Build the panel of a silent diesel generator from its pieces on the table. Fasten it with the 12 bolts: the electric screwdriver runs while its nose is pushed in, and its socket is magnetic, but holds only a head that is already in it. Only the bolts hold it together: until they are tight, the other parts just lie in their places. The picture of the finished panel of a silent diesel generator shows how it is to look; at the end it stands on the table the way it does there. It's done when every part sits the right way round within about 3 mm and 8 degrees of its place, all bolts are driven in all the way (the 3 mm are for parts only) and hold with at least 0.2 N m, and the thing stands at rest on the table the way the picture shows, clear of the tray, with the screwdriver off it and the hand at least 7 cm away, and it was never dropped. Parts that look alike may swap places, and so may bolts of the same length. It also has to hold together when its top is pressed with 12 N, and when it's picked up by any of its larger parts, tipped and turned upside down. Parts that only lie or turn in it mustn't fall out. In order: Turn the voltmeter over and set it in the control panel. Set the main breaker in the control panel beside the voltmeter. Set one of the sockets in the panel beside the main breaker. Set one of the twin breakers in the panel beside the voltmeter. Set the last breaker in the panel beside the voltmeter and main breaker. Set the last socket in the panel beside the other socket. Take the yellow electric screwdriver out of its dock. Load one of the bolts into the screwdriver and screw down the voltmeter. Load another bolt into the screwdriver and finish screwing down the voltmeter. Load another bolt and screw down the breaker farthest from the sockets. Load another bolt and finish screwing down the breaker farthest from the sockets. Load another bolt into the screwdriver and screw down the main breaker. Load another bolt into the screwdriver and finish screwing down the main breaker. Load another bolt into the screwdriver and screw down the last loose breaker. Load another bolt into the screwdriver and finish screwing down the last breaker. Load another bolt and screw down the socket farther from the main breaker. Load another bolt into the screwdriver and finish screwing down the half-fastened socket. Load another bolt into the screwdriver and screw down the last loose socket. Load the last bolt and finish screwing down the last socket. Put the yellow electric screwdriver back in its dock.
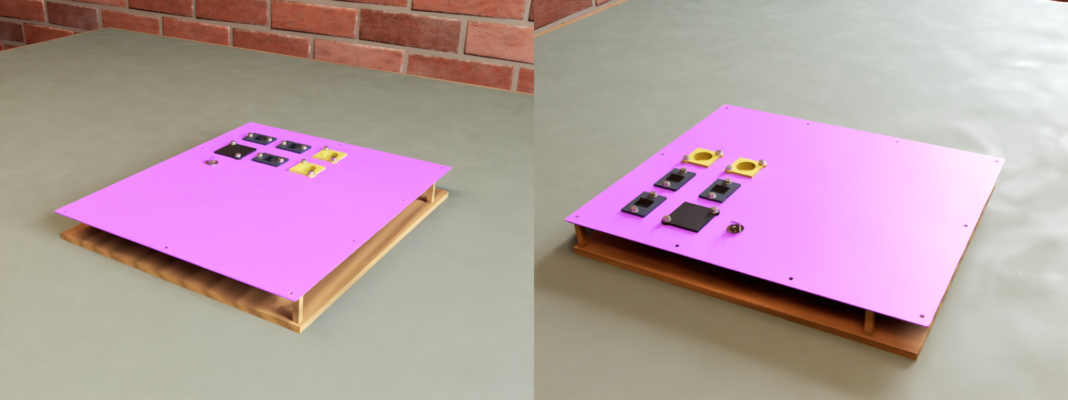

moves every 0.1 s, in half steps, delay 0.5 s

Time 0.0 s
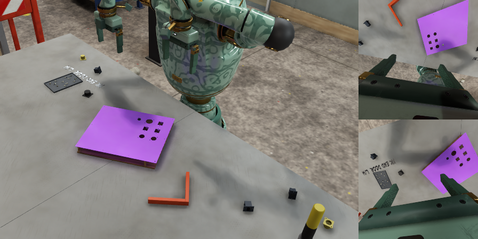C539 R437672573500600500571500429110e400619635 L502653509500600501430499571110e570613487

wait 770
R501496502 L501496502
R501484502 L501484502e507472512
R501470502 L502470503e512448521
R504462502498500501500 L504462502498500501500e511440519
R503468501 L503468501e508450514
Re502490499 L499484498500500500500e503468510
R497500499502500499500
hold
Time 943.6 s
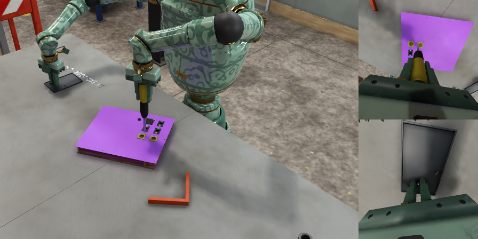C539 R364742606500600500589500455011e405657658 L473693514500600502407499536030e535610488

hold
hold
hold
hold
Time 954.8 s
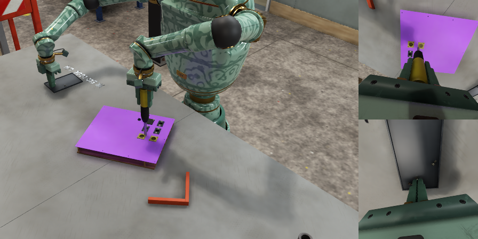C539 R362742604500600500577500437002e405658654 L473699515500600501407500536030e533613487

hold
hold
hold
L501512502
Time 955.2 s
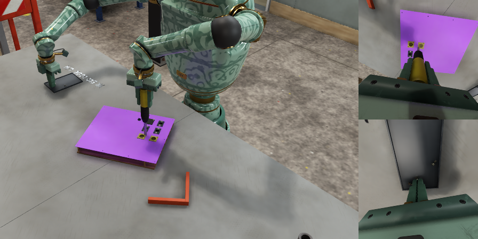C539 R362742604500600500577500437002e405658654 L473699515500600501407500536030e533613487

hold
L502512499
L502512499
hold
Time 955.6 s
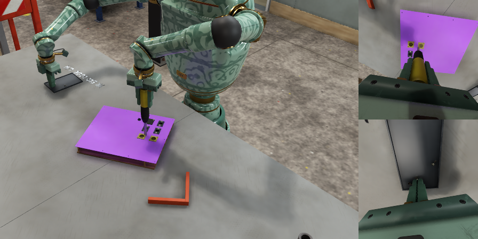C539 R362742604500600500577500437002e405658654 L473699515500600501407499536030e533613487

R500500500
hold
hold
L503514501
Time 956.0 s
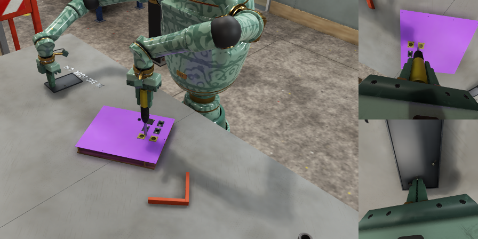C539 R362742604500600499577500437002e405658654 L473699515500600501407500536030e533613488

hold
hold
hold
hold
hold
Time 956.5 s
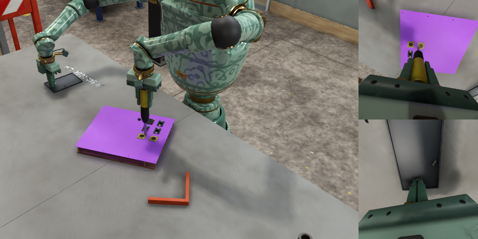C539 R362742604500600499577500437002e405658654 L473699515500600501407500536030e533613487

hold
hold
hold
hold
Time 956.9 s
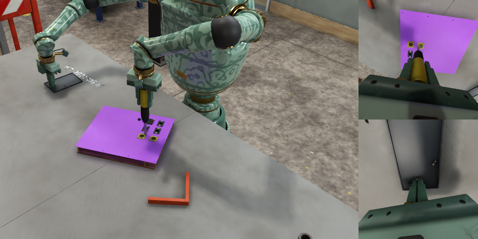C539 R362742604500600500577500437002e405658654 L473699515500600501407499536030e533613487

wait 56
R500494500 L502508499
R500484500 L503498501
R500470500 L503482501
R502454499499496498500 L500466500
R509448495498490497500 L497454499500500500490
R514454489495482496500 L492452498500500500490
R523468479492468495500 L480456493500502500490
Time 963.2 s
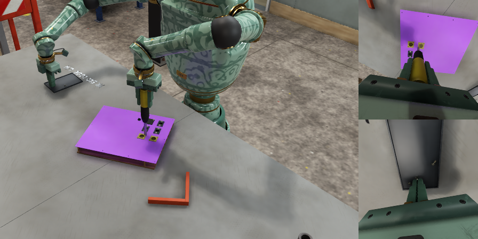C539 R362741604500600500577500437002e405658654 L473699515500600502407499536030e533613487

R534482468489452493500 L462458488500502500490
R542492461485440490500 L454462485
R547496458480434491500 L457468486500502500500
R549498457477432493500 L466476490
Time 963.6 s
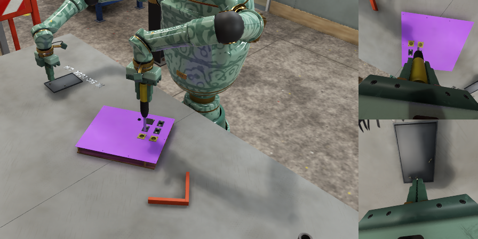C539 R362733603501600499580499440002e404654657 L473693515500600502407499536030e535610488

R548498455475434494500 L477482493
R550498454475434497500 L488490496
R550498454472434500500
R548496455470434501500
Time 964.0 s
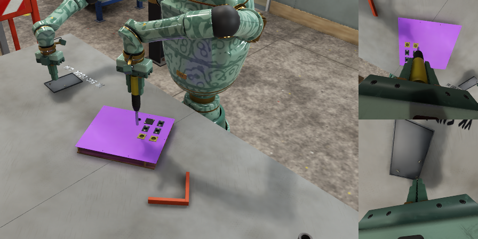C539 R370728596509599491597489476002e404652658 L464683512500600502407500537030e532607491

R547494458469434502500 L501496502
R548496460467436503500
R552498458465438504500
R550496454463438508500
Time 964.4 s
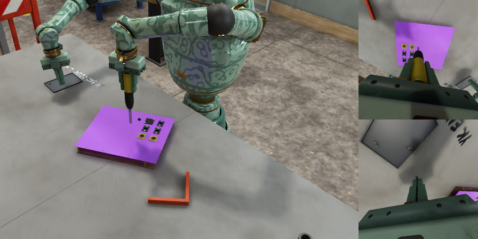C539 R381728586520596480595486529002e404654657 L460680511500600502407499538030e528607493

R546494456461440509500
R546492456459442510500
R547494458459444513500
R546494456457444514500
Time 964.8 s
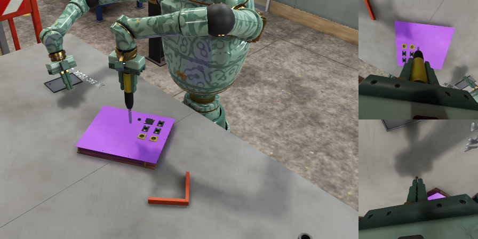C539 R391727576530590470569501572002e405656656 L460680511500600502407499538030e528607493

R547496458455446515500e502516485
R547494458452448517500
R547492458451450520500
R549492457451450520500
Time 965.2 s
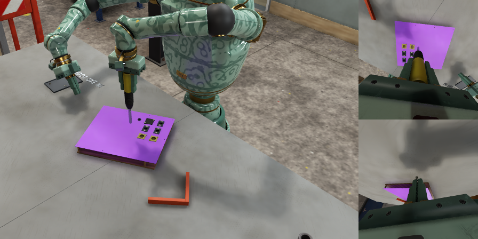C539 R401726566540583460530529591002e405660653 L460680511500600502407499538030e528607493

R550492459451452523500
R547492458449456524500
R547494458446458523500
R545496459447460525500
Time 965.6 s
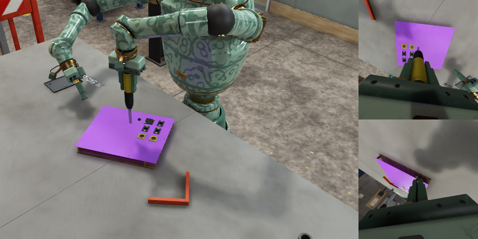C539 R411725557549573451489560579002e406664650 L460680511500600502407499538030e528607493

R545496459445462526500
R547494458444464527500
R547494458443466529500
R547494458441468530500
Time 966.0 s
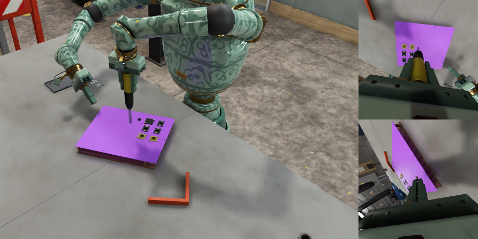C539 R421723548555563445458577548002e408670647 L460680511500600502407499538030e528607493

R547494458441470530500
R547494458440474531500
R546494461440476531500
R546494461441480530500
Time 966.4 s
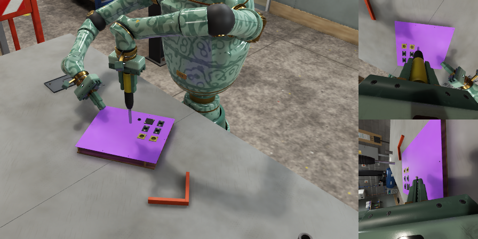C539 R432722538562549438434575493002e412678642 L460680511500600502407499538030e528607493

R545494462444482531500
R543498463453486526500
R540502462468492517500
R540506465483496510500
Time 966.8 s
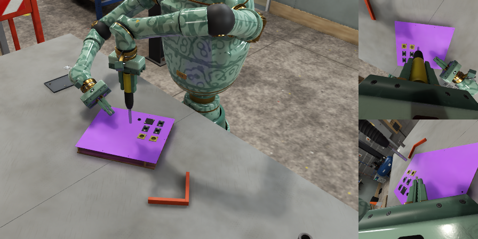C539 R442721528566535433426544449002e418686635 L460680511500600502407499538030e528607493

R536506467491498505500
R529506471497500502500
R520504479
R510502489 L501498502
